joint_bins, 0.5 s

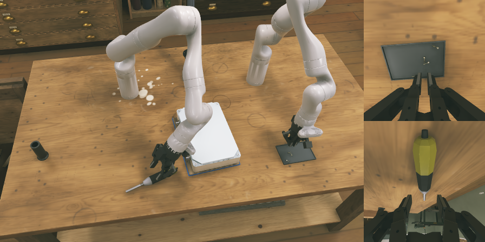R joints 48 51 30 91 16 49 -109, 564 -230 77, 18 -54 -82, 94 34 -1, 52. L joints 8 38 17 106 -17 39 21, 505 354 62, 0 -1 -100, -3 -100 1, 12. Camera 1148 -214 1131, -61 8 -79, 14 99 0

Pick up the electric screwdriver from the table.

128 140 127 129 126 117 123 156 128 128 128 128 128 128 128 38
